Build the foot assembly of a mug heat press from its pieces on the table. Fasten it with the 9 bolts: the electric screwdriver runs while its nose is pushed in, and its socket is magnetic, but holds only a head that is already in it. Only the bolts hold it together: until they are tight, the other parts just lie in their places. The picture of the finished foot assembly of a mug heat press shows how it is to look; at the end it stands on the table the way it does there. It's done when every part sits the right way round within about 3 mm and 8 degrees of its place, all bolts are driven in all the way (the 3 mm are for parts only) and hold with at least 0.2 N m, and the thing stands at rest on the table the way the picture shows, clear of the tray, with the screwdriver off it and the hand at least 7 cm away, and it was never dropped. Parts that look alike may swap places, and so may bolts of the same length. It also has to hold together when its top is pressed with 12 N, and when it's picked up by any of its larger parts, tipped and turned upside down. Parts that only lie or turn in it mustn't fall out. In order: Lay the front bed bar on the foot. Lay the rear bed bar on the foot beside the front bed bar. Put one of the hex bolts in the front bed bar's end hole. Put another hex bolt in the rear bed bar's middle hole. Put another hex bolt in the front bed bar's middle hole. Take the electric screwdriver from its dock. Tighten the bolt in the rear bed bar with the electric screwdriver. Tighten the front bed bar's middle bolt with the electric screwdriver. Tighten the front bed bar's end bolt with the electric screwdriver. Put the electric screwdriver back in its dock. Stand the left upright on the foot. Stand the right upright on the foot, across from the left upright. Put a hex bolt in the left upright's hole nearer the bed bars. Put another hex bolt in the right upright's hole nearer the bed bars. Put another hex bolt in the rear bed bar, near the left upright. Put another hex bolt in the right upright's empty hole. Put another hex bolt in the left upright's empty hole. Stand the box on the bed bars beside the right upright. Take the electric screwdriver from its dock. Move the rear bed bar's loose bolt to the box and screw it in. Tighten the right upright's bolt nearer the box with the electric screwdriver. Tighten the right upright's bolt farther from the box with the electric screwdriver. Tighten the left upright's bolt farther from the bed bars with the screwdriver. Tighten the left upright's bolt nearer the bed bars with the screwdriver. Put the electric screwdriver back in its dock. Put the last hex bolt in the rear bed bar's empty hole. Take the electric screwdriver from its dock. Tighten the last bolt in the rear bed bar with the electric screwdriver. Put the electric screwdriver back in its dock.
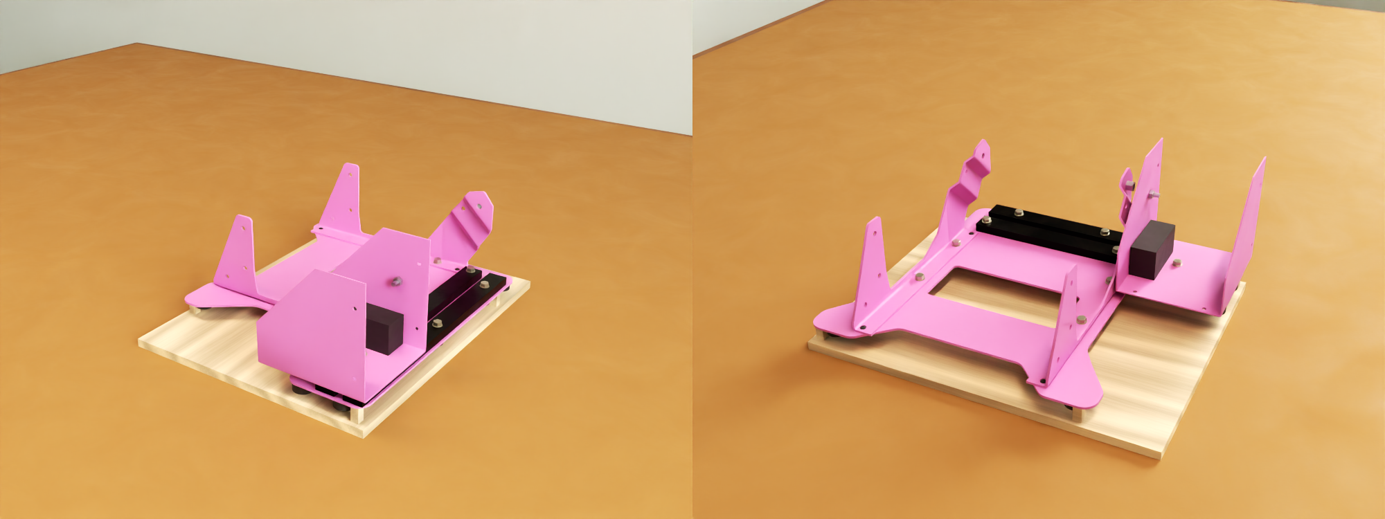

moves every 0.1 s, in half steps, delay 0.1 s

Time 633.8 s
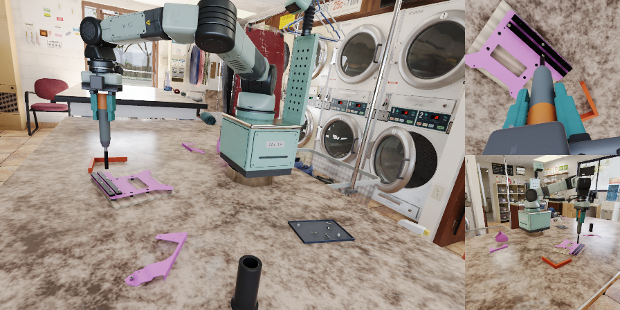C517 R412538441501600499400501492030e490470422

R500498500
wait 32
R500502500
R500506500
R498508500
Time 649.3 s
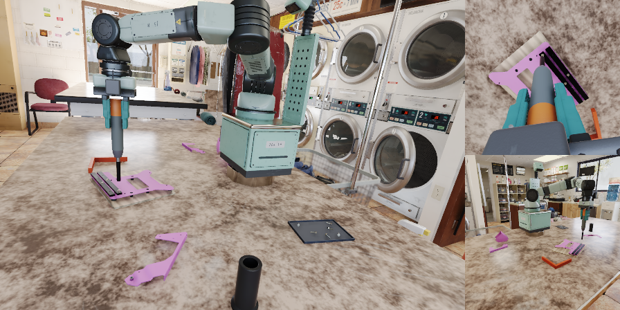C517 R429538422501600500403501475030e510470415

R499512502
R500512500
R500510500
R500510498
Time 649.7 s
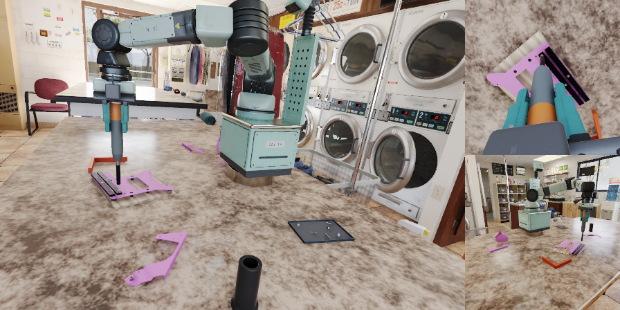C517 R429541422501600500403500475030e509471415

R500510498
R500512500
R500510500
R500510500
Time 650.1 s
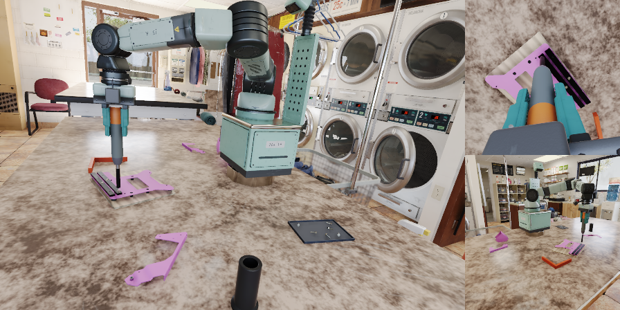C517 R429544422501600500403501475030e509472415

R502508500
R502506500
R502504500500500502500
R500504500
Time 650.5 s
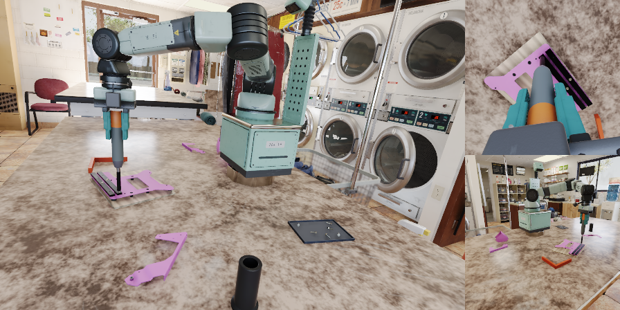C517 R429546422501600500403501476030e509473414

R500508500
R500510500
R500510500
hold
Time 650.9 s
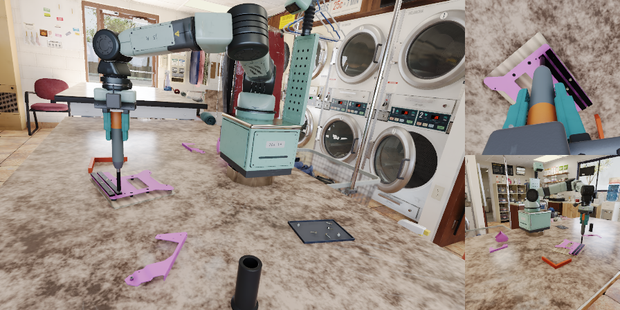C517 R429546422500600500403500476030e509473414

R500508500
R500508500
hold
hold
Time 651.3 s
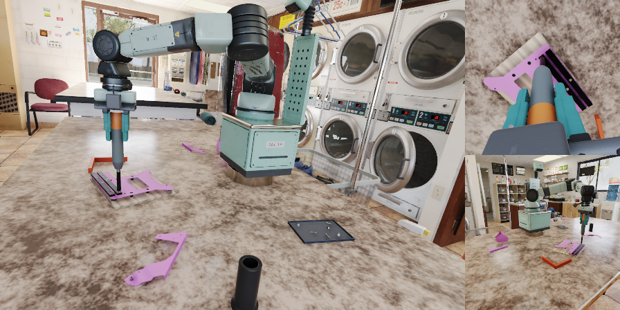C517 R429547422500600500403500476030e509474414

R500508502
hold
R498508500
R498508500
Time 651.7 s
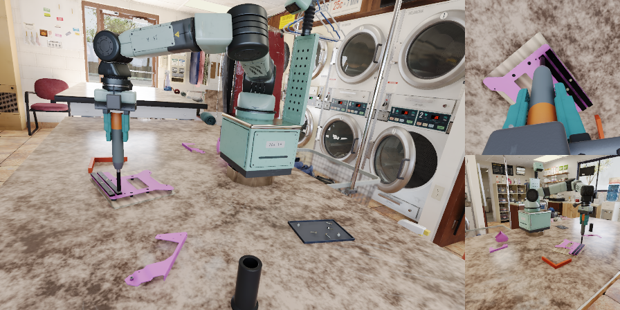C517 R429547422500600500403500476030e509474414

hold
R500508500
R500508500
R500510500
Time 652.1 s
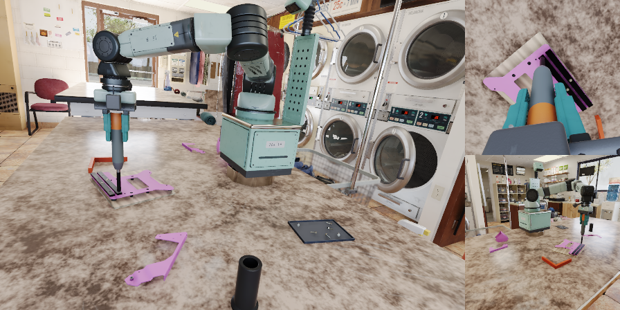C517 R429547422501600500403500476030e509474414

hold
R500510500
hold
R500510500
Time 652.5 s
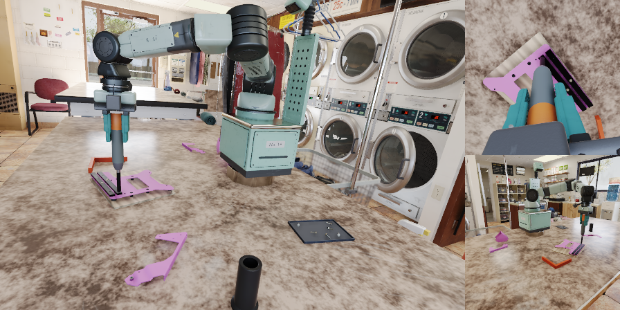C517 R429547422500600500403500476030e509474414

hold
hold
hold
hold
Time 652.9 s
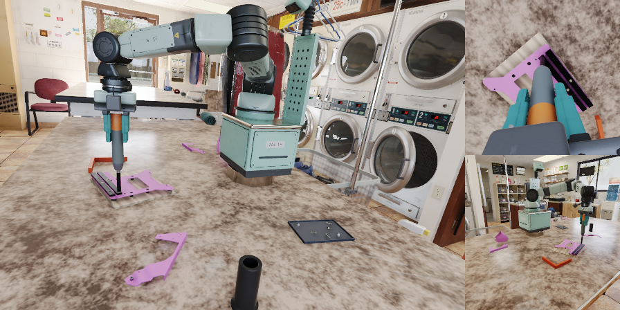C517 R429548422500600500403500476030e509474414

hold
R500510502
hold
hold
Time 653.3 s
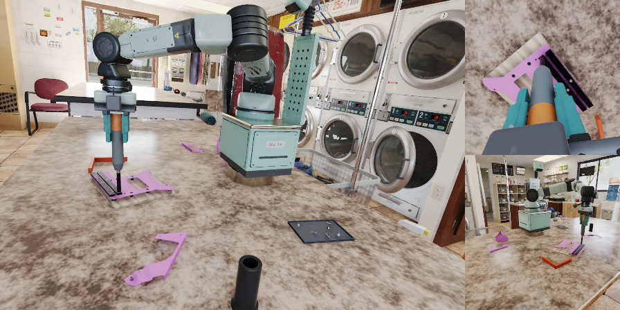C517 R429548422500600500403500475030e509474414

R500510500
hold
hold
hold
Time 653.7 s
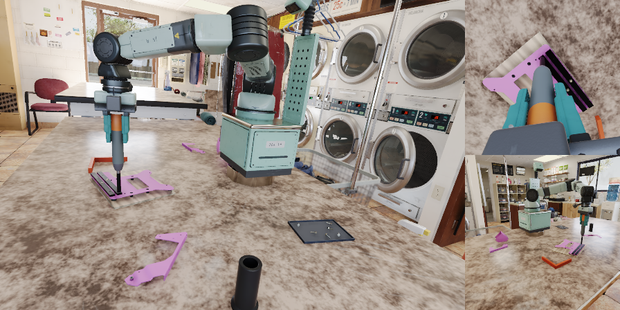C517 R429548422500600500403500476030e509474414

R502510500
hold
hold
hold
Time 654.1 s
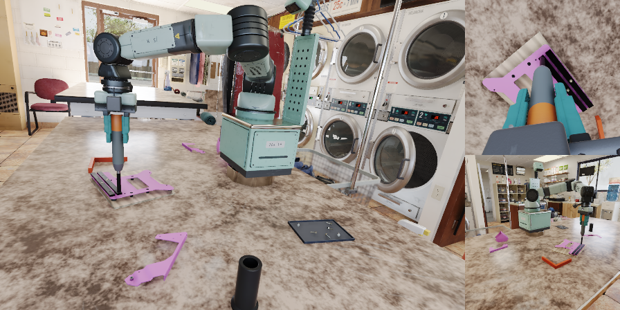C517 R429548422500600500403500475030e509474414

hold
R499510502
hold
hold
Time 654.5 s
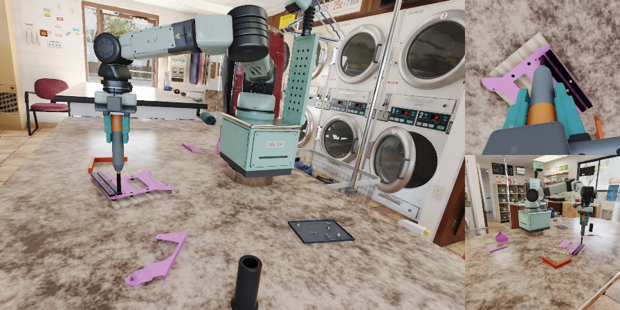C517 R429548422500600500403500475030e509474414

hold
R500510500
R500506500
R500444502e508476506
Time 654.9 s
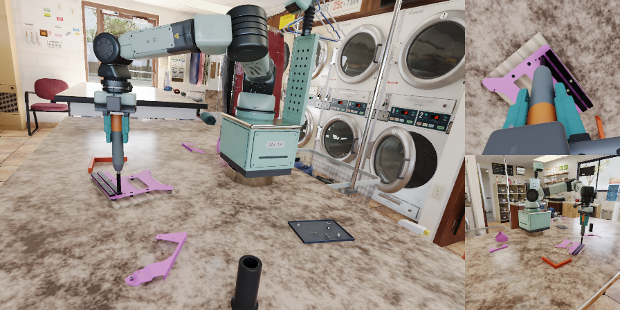C517 R429548422500600500403500475030e509474414

R501358506
R501374506
R500472502
R500534500
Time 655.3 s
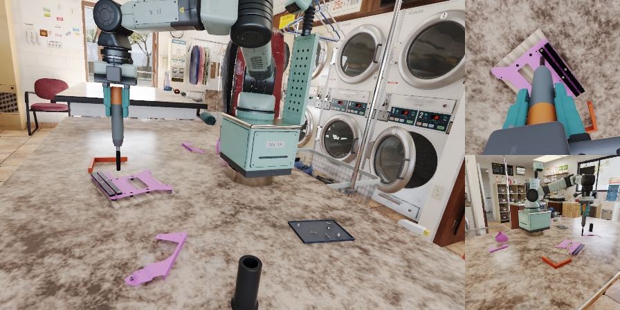C517 R429529423499600500403499476030e511464417

R500524500
hold
R500498500
hold
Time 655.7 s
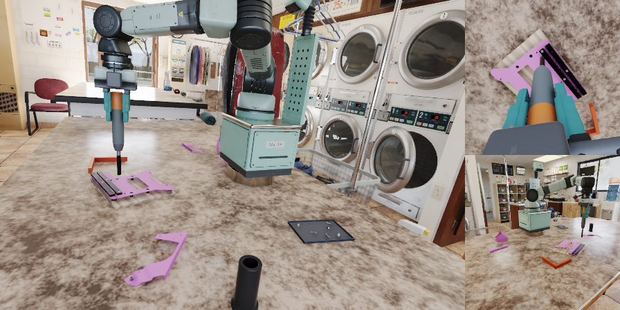C517 R429534423500600500403500476030e511466416

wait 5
R515496486500496500500e515506494
R538496462500490500500
R561492439500486500500
R571488429500482500500
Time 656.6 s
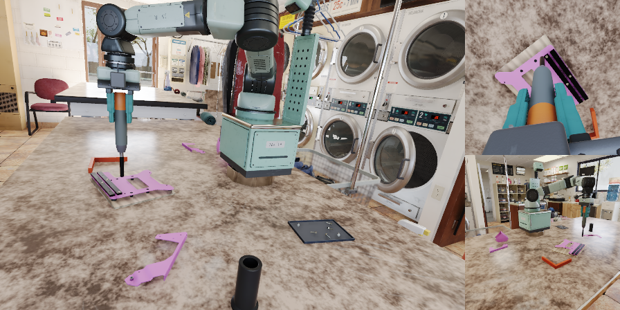C517 R434533418500600500404500471030e514467415

R575486423500480500500
R575486423500480498500
R574486424500480498500e562502499
R572488424500480500500
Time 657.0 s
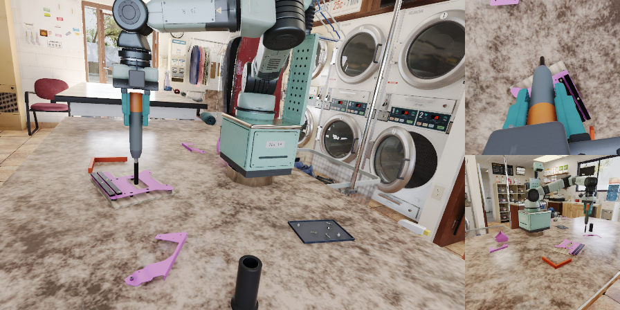C517 R450531403500600500409500458030e529465415

R575490421500480500500
R578490425500480500500
R584490423500480500500
R581492428500482500500
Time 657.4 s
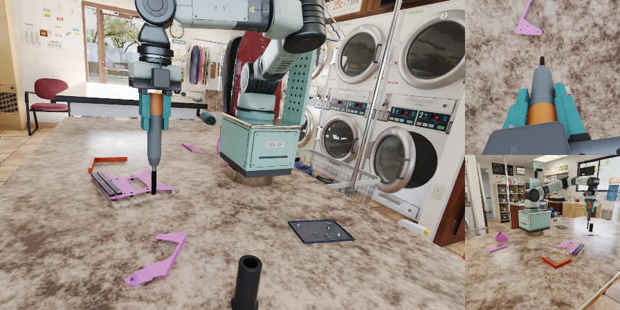C517 R466529387500600500416500445030e541465416

R577490429500482498500e540508504
R575490428500482498500
R576492425500482500500
R578494425498482500500
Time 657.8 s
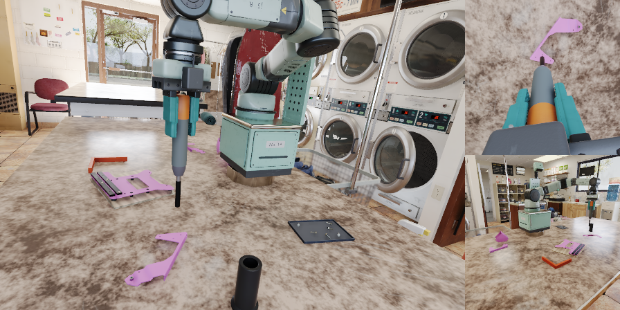C517 R482527372500600501424501435030e549467417

R582494424498484500500
R580492424500484500500
R578490425500484500500
R578492427500484498500
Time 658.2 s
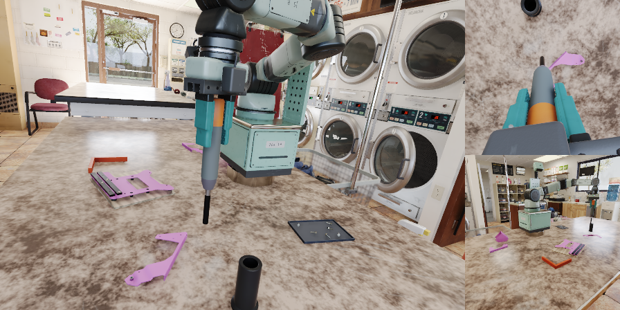C517 R499526356500600501432500426030e553469417

R576496433500486498500
R572500443498488500500
R557508457498490500500
R536516472
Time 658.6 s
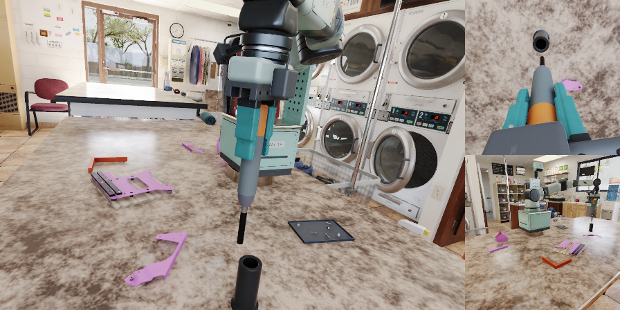C517 R515526343500600500440500420030e552472416

R515516486
hold
hold
hold
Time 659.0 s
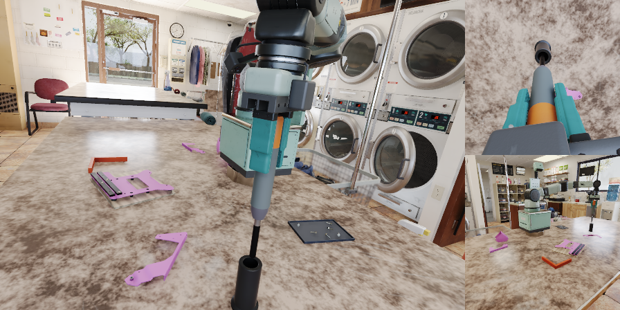C517 R518529340500600500441500419030e551474415

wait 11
R500500500
R500508500
R500518498
R500530498
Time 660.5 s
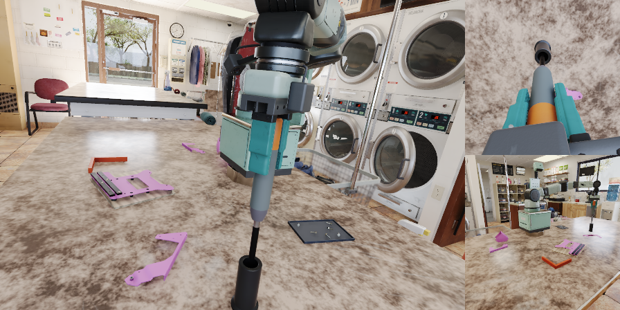C517 R518530340500600500441500419030e551475415

R500540500
R499548502
R496552501
R496550501e505534495
